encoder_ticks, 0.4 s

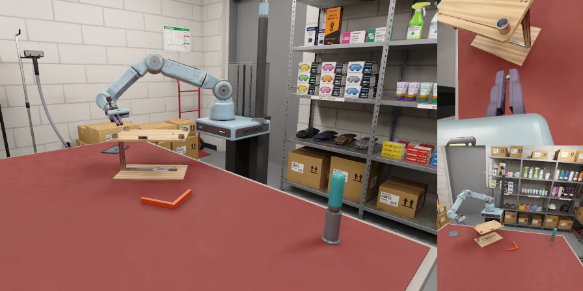R joints 35 65 16 70 14 91 26, 645 -125 194, 7 86 -50, 99 -12 -7, 7. Torso joints 588. Base. Camera 1219 1221 450, -66 -71 -26, -73 68 1
2449,2782,2234,2848,2205,3089,2345,7,588,0,0,2048

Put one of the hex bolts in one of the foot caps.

2480,2787,2327,2934,2337,3038,2287,8,590,0,0,2048
